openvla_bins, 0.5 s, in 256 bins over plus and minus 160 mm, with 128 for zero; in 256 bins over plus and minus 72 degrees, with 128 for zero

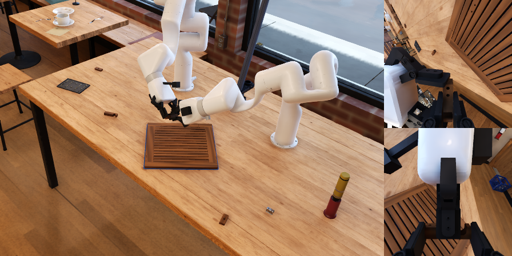R -94 -66 1664, 41 89 -19, -62 12 -78, 65. L -71 -52 1648, -76 19 63, 22 98 -3, 13. Camera 1137, 6 -80 -60

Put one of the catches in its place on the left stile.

128 128 128 128 128 128 232 128 128 128 128 128 128 20
